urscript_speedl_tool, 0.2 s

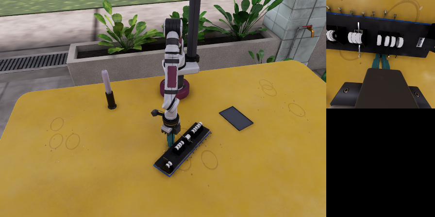R 17 846 681, 0 100 1, -64 1 -77, 6. Camera 860, -2 68 73, 100 2 0

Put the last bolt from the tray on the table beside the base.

speedl(in_tool([0.003, 0.002, 0.009, 0.00, 0.00, 0.00]), a=5)
rq_move(239)
